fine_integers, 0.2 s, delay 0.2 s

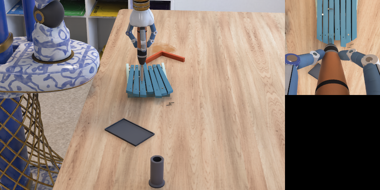R 407 -28 222, 3 8 -100, 92 -39 -1, 29, tips 0 -25 145, 18 11 144, -18 13 145. Base. Camera 531 -1639 903, -7 87 -48, 100 8 0
40687,-2829,22179,-25763,-17043,-990,2877,0,-2483,14510,1786,1056,14399,-1753,1257,14451,0,0,0

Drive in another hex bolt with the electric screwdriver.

40672,-2831,22308,-25762,-17042,-988,1395,-100,-317,13444,-106,44,13299,552,-408,12900,1,12,0
